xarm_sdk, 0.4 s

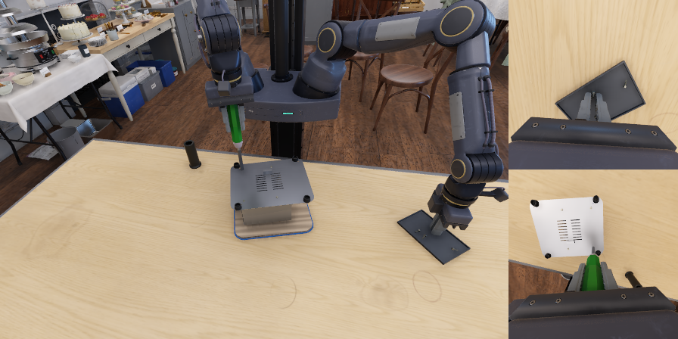R 444 -35 287, 0 0 -100, 36 -93 0, 27. L 466 520 15, 0 -1 -100, 100 3 0, 8. Camera 1000 199 657, -71 -25 -66, -26 96 -8
right.set_servo_cartesian([444.4, -35.2, 286.6, -179.9, 0.1, 21.0])
right.set_gripper_position(208)
left.set_servo_cartesian([465.5, 519.6, 15.1, 180.0, 0.6, 91.4])
left.set_gripper_position(65)

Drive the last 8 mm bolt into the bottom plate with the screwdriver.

right.set_servo_cartesian([444.4, -35.1, 282.9, -180.3, -0.1, 20.9])
right.set_gripper_position(0)
left.set_servo_cartesian([465.3, 519.4, 13.9, 180.1, 0.7, 91.4])
left.set_gripper_position(71)
